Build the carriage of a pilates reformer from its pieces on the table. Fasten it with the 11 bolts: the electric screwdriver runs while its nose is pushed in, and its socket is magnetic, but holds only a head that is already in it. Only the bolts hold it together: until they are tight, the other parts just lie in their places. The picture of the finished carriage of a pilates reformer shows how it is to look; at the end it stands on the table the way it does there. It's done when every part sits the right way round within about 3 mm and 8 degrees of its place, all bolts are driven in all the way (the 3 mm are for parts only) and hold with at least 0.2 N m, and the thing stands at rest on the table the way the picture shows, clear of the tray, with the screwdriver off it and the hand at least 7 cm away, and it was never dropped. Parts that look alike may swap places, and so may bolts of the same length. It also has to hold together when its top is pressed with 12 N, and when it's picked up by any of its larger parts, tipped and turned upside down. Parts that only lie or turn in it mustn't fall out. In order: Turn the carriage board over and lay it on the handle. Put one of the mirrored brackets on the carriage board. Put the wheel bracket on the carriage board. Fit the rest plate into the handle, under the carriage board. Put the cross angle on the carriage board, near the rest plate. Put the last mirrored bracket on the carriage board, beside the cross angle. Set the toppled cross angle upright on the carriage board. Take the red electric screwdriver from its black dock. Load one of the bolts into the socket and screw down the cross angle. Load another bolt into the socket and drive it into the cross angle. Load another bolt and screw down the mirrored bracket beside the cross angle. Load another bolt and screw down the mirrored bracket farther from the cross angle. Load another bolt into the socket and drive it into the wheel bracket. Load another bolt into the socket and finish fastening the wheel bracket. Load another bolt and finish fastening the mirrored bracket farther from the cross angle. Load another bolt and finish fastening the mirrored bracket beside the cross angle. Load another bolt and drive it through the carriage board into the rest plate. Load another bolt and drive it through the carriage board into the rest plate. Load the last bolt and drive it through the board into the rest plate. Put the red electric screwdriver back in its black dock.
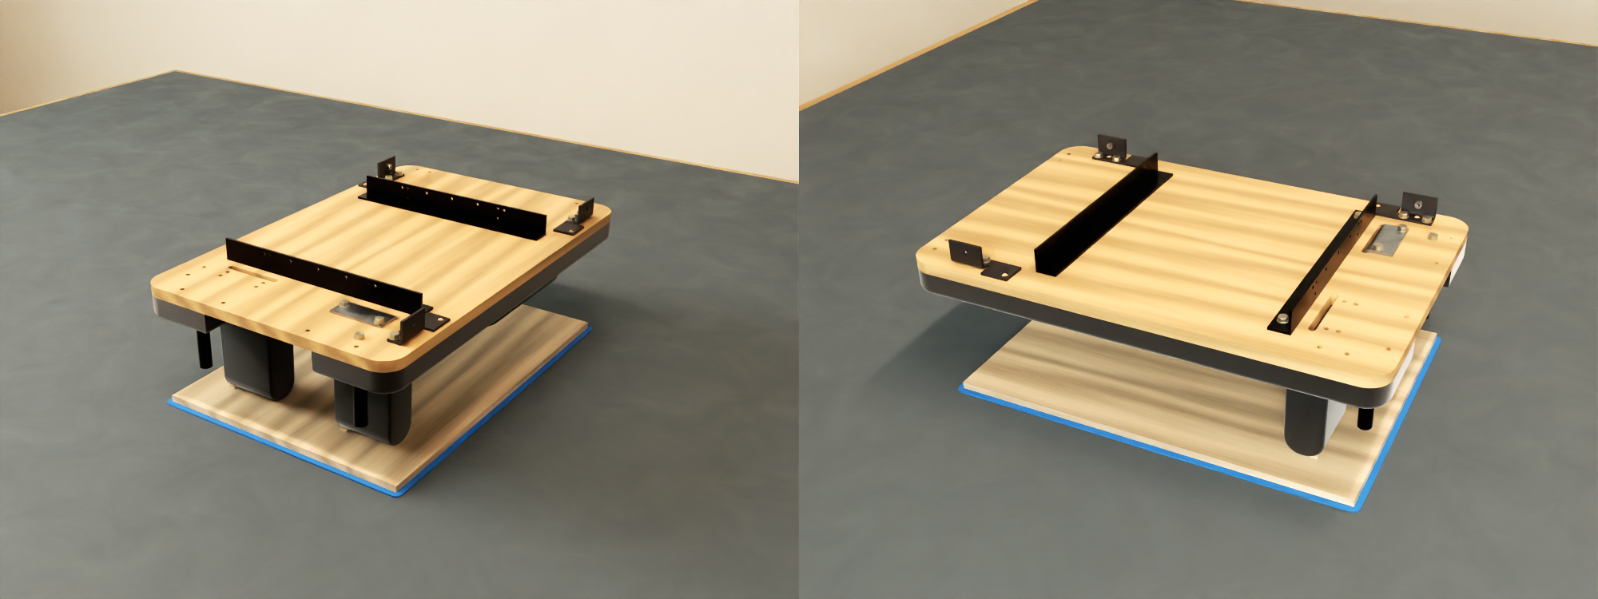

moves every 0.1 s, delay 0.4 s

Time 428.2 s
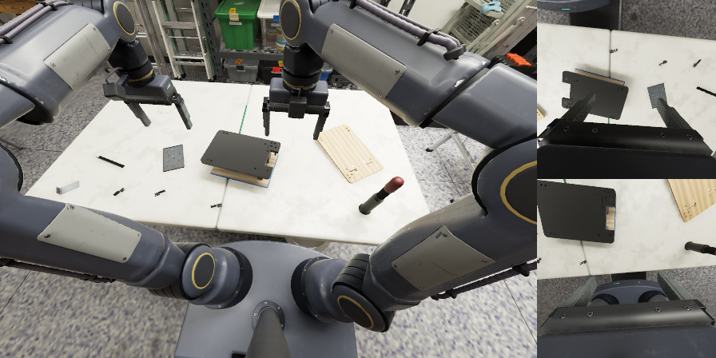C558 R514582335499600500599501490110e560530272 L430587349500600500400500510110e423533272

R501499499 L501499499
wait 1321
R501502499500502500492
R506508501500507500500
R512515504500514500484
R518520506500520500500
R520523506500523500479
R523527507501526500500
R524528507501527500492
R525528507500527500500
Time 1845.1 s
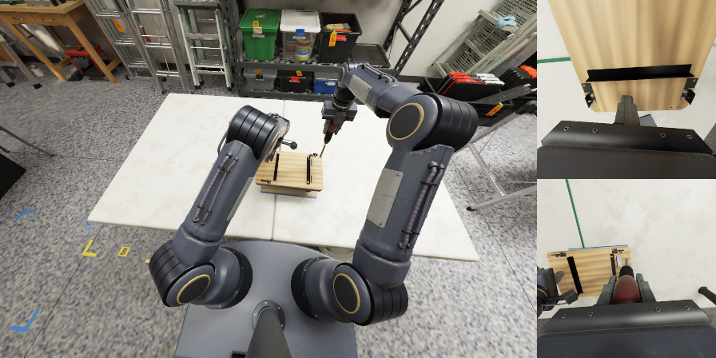C558 R563631381500600501599500490034e567553304 L498673378480598506473501404000e493567314

R498505500 L500501499
R499505500 L500503499
R499504500 L499503500
R499504499 L499502500
R499503498
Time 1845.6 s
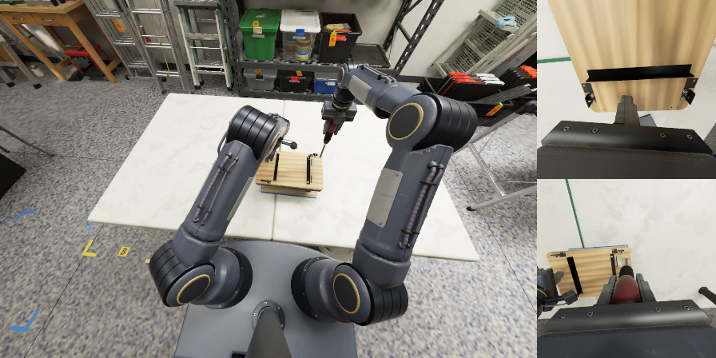C558 R563632382500600501599500490034e567553304 L498673378480598506473501404000e493567315

R499503498
hold
hold
hold
hold
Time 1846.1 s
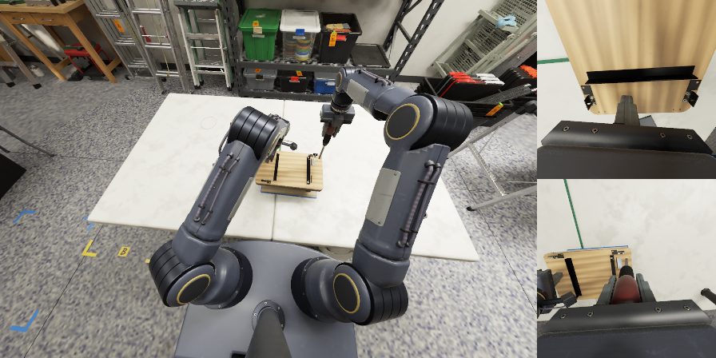C558 R562635382500600501599500490034e567554305 L498674378480598506473500404000e493568315

hold
hold
R499500499
R499502500
R499503499
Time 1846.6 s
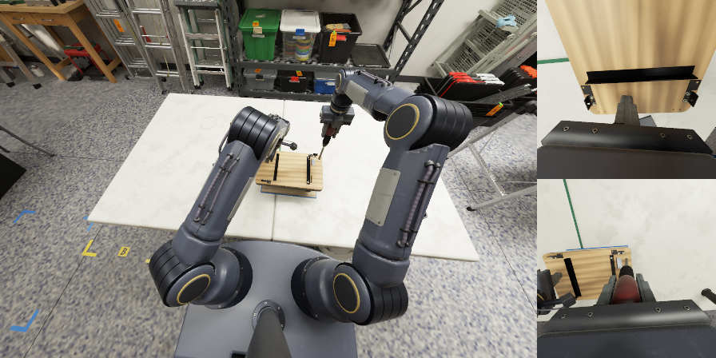C558 R562635382500600501599500490034e567554305 L498674378480598506473501404000e493568315

R499502499
hold
hold
hold
R499501499
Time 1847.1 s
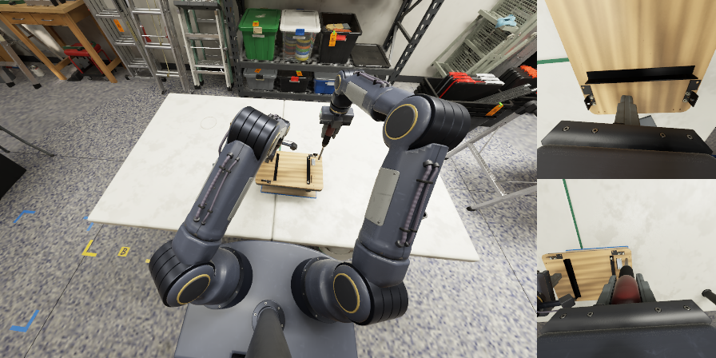C558 R562636382500600501599500490034e567554306 L498674379480598506473501404000e493568315

hold
R499501498
R500503498
R500503499
R499503499
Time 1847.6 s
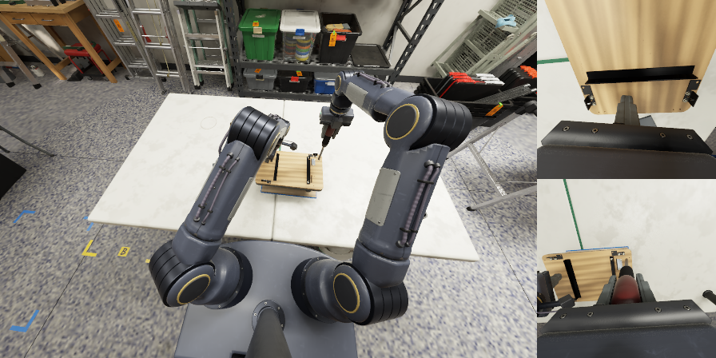C558 R562637382500600502599500490034e567554306 L498674379480598506473501404000e493568315

hold
R499503498
hold
L500499499
R499502498
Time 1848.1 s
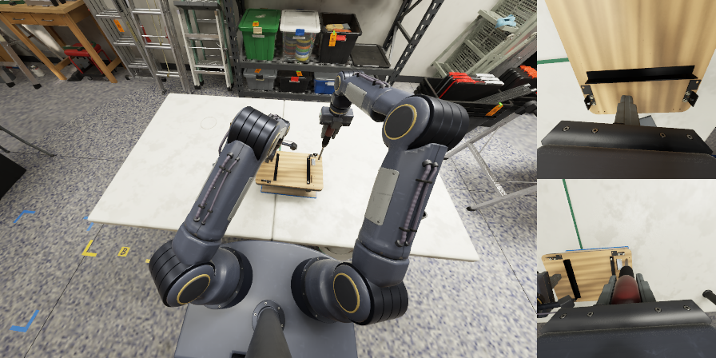C558 R562637382500600502599500490034e567555307 L498674379480598506473501404000e493568315

R500503498
R500503498
R500503499
hold
R500503500
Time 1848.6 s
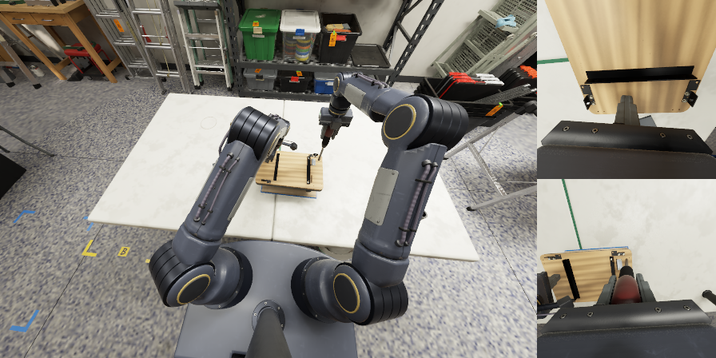C558 R562638382501600502599500490034e567555306 L499674379480598506473501404000e493568315

hold
hold
R499502498
hold
hold
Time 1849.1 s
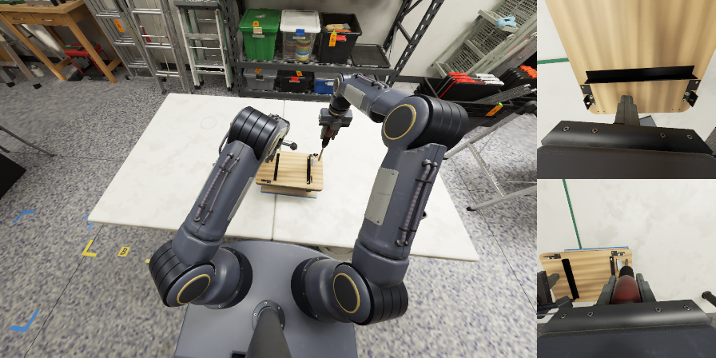C558 R562638382500600502600500491033e567555307 L499674379480598506473501404000e493568315

hold
R499503499
hold
hold
R499503498
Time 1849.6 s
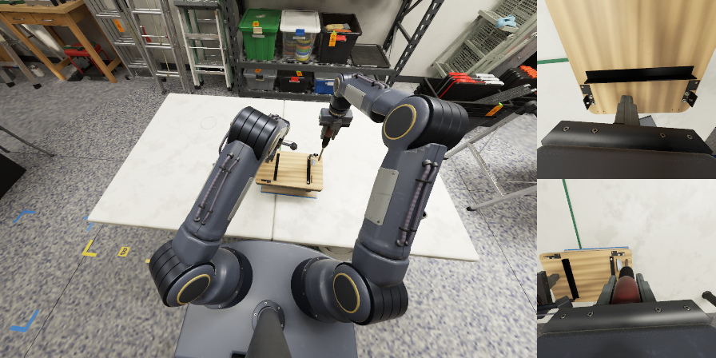C558 R562638382500600502600500491034e567555307 L499674379480598506473501404000e493568315

hold
hold
hold
R499503498
hold
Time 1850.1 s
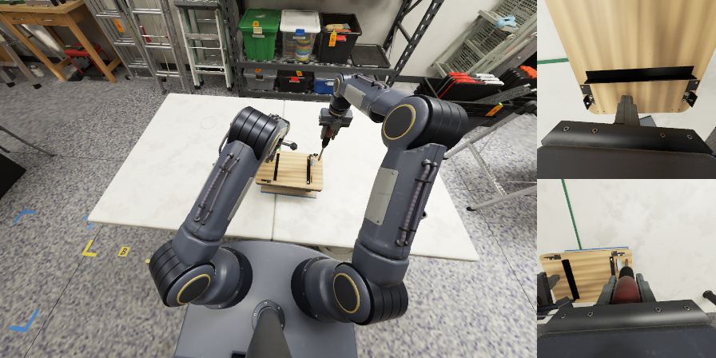C558 R562639382500600502599500490034e567555307 L499674379480598506473501404000e493568315

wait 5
R499502499
R499500499
R506499497501500505500
R515500494503500513500
R524503490505500520500
R529505488506500523500
R531506488506500523500
R529508490505500521500
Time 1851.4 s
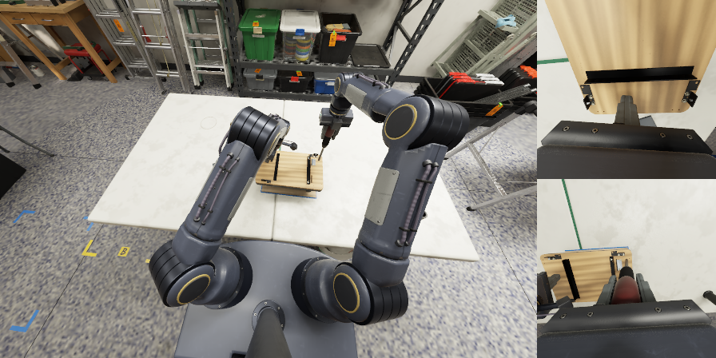C558 R563638382498600502599502490034e569554306 L499674379480598506473501404000e493568315

R521504492504500514500
R511500495502500508500
R500492498501500502500
R494486501499500498500
R492484502499500495500
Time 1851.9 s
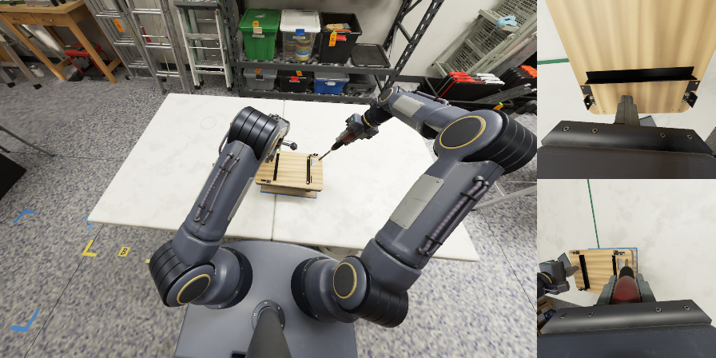C558 R575643382462592513592539492034e590560302 L497676383480598506473500404000e491571319

R492485502499500494500
R490486503498500492500
R488485504497500490500
R483486505497500488500
R480489504497500486500
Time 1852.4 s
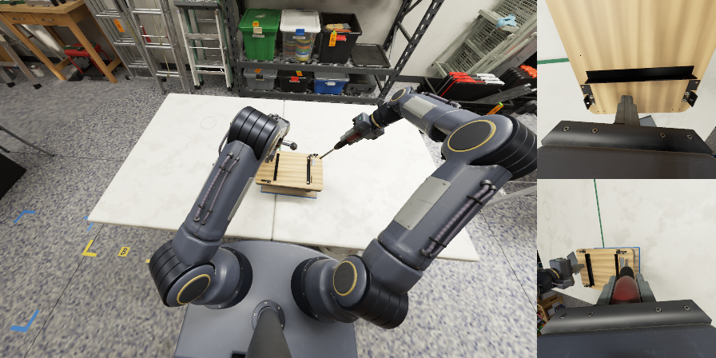C558 R578640382456589514589545493034e591560301 L497676383480598506473501404000e491570319

R478491503496500486500
R479491504496500486500
R481493505497500486500
R483496504497500487500
R486499503498500490500
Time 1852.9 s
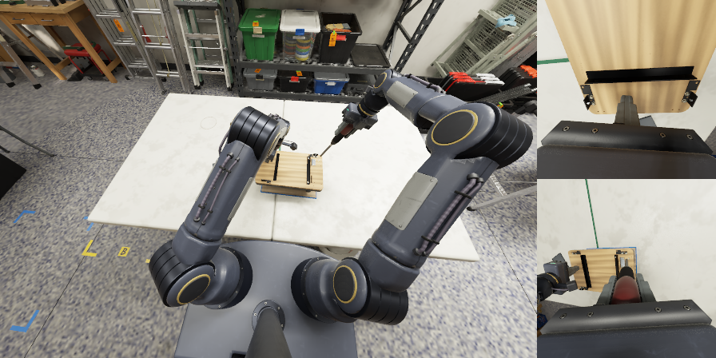C558 R571634384474596509596527491034e581555303 L497676383480598506473500404000e492571319

R491502502499500494500
R496502500499500497500
hold
hold
R499498499
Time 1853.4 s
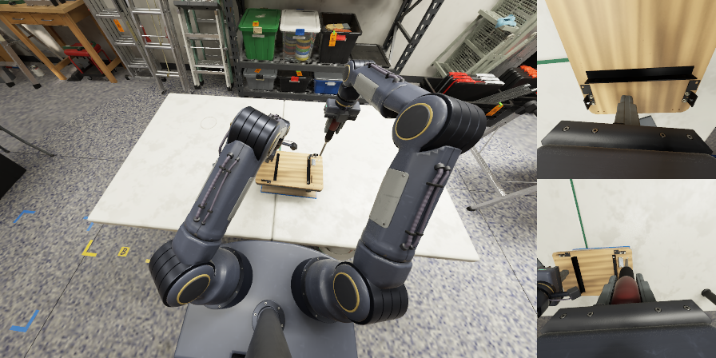C558 R563630382497600503599503490034e569552304 L499674379480598506473501404000e493568315

hold
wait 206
R497498499
R492499499
R488500500
R487500500
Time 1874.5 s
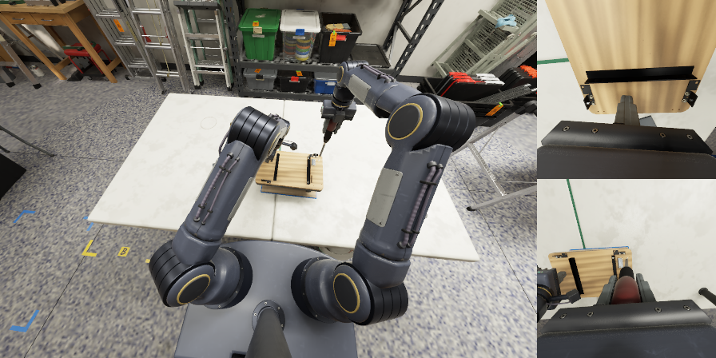C558 R562631383500600502599500490034e567553305 L499674378480598506473501404000e493568315

R490499499
R495499499
hold
hold
hold
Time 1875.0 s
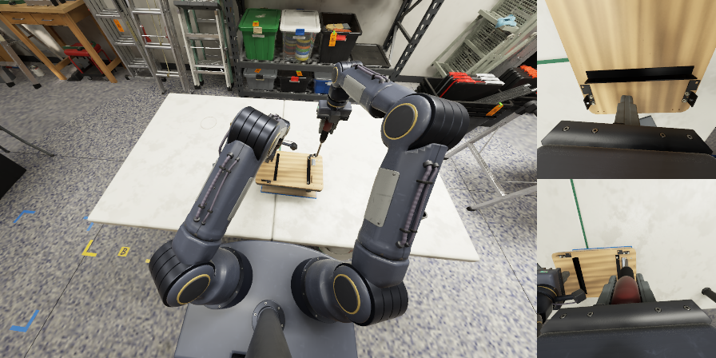C558 R558631383500600502599500490034e566553305 L499674378480598506473501404000e493568315

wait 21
R499500498
R500501497
R500503497
R500504498
R500504498
R500504498
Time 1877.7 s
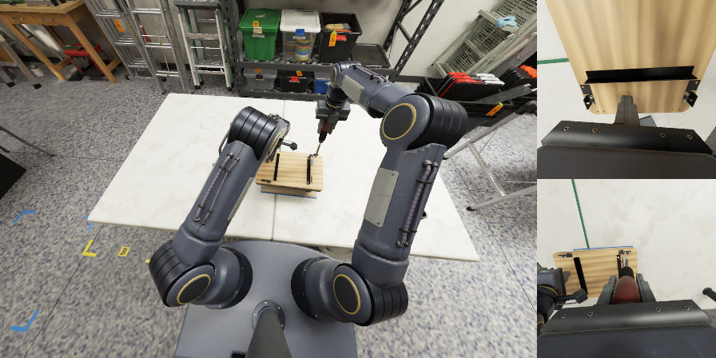C558 R557632383500600502599500490034e565553306 L499674378480598506473501404000e493568315

R500504498
R500503499
hold
hold
R499498499
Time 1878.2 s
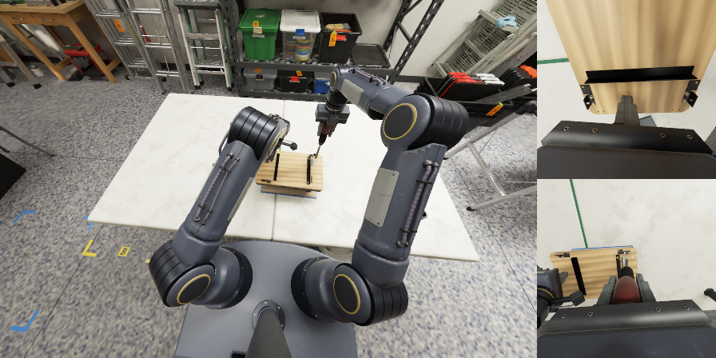C558 R558634382500600502599500490034e566554306 L499674378480598506473501404000e493568315

hold
hold
R499499499
R499501499
R499503499
R499503499
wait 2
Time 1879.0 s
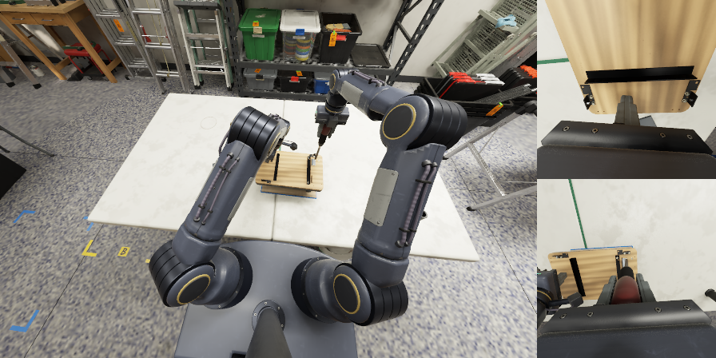C558 R558636382500600502599500490034e566554306 L499674378480598506473501404000e493568315

R500501499
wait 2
R499502499
hold
R499503499
hold
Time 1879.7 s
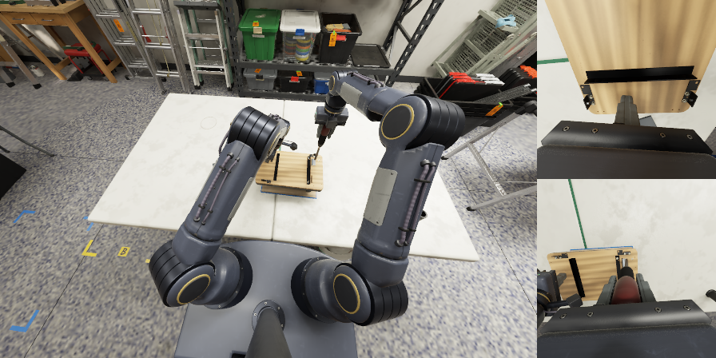C558 R558637383500600502599500490034e566555307 L499674379480598506473501404000e493568315

hold
R500503498
hold
R500503497
R500503497
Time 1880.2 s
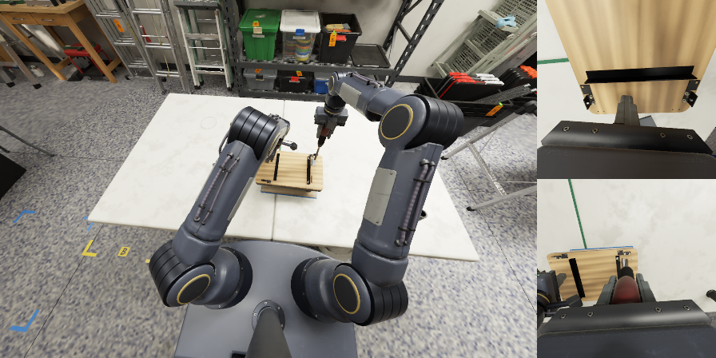C558 R558637383500600502599501490034e566555307 L499674379480598506473501404000e493568315

R500504498
hold
R501503498
R501503498
hold
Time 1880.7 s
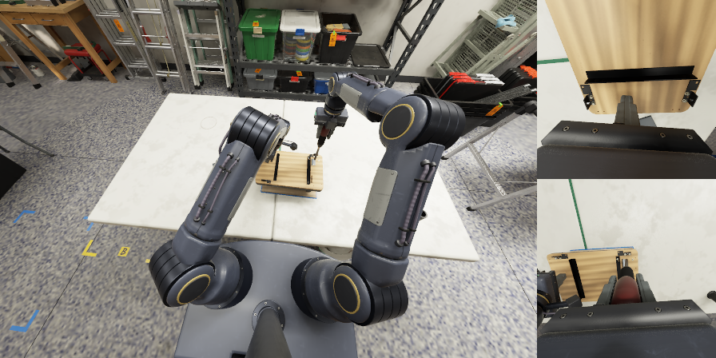C558 R558638383500600503599501490034e566555307 L499674379480598506473501404000e493568315

R500504498
hold
hold
hold
hold
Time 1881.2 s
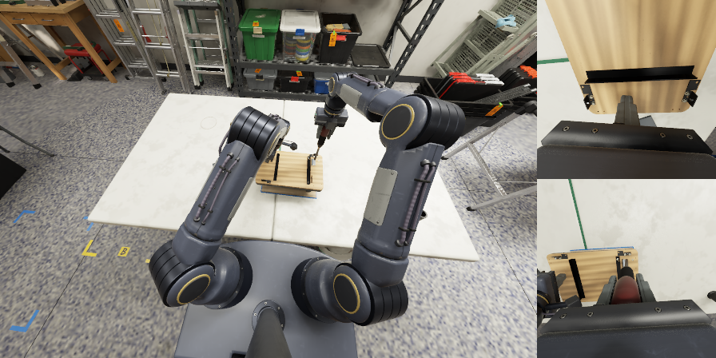C558 R558638383499600503599501490034e566555307 L499674379480598506473501404000e493568315

hold
hold
R500502498
R500499497
R506499495501500504500
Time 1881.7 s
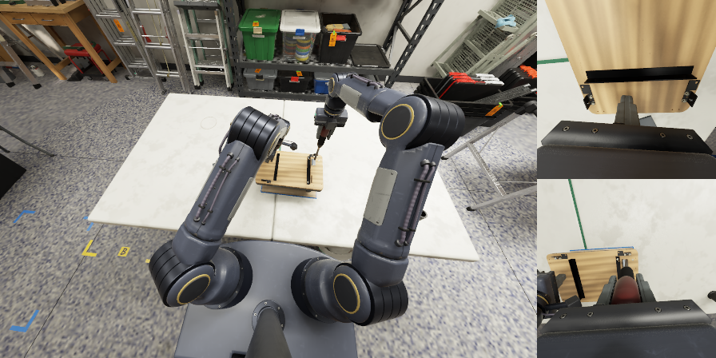C558 R558638383499600503599501490034e566555307 L499674379480598506473501404000e493568315

R516500492503500511500
R525503490504500519500
R529506489505500522500
R529508490505500522500
R528509491505500520500
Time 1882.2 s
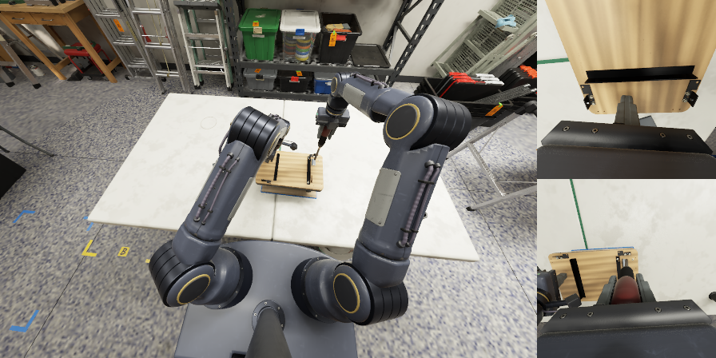C558 R559638382495600504599505490034e567554306 L499674379480598506473500404000e493568315

R522507493504500515500
R512503496502500507500
R501494499
R495485500499500498500
R493481500499500495500
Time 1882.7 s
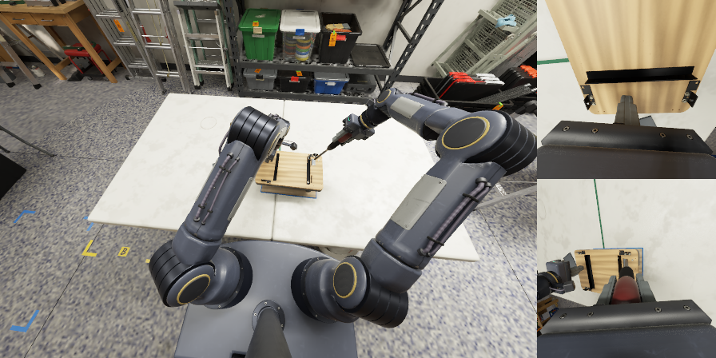C558 R571643383459590514590543493034e589559302 L497676383480598506473501404000e491571319

R491484500499500494500
R489487500498500492500
R486487499497500490500
R482486497497500488500
R480489496496500487500
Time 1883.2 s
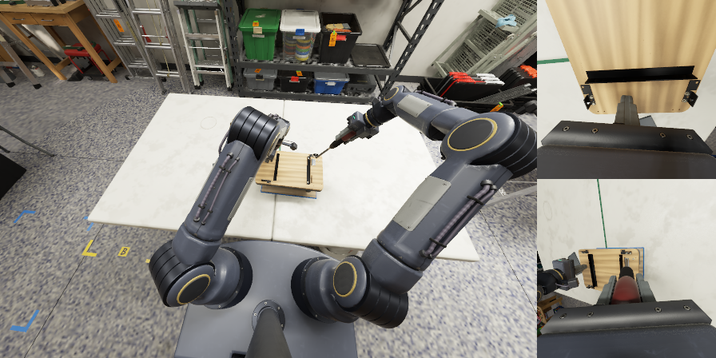C558 R573639382457589515589544493034e590559300 L497676383480598506473501404000e491570319

R479491496496500486500
R477492496496500485500
R477494495496500486500
R480495496497500488500
R484498497498500491500
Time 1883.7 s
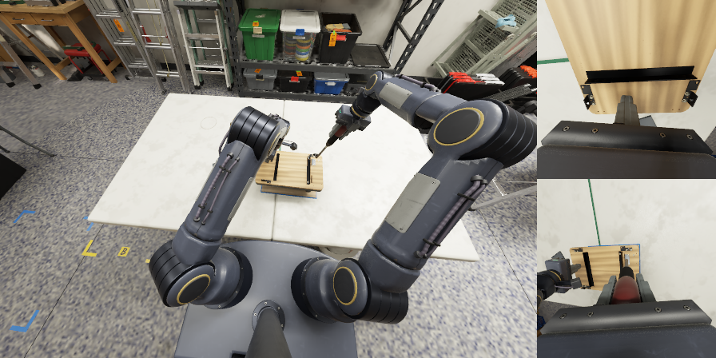C558 R566631377476597509596525490034e582551297 L499674379480598506473501404000e493568315

R489501497498500494500
R494501498499500496500
hold
R499499498
hold
